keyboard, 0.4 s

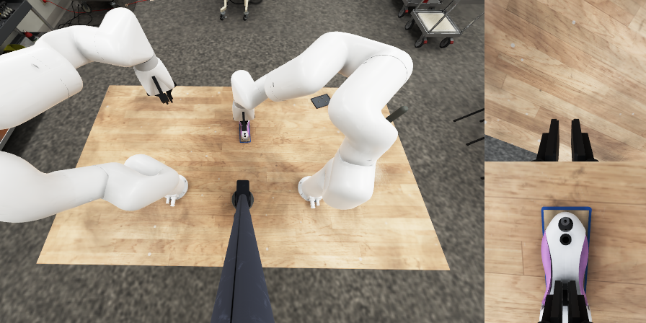R 11 709 495, 6 100 0, -100 6 -4, 5. L -310 521 486, 0 100 0, -89 0 -45, 12. Camera 782, 0 93 36, 100 0 0

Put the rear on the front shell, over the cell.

R> d3 f1 w1 j1 x5
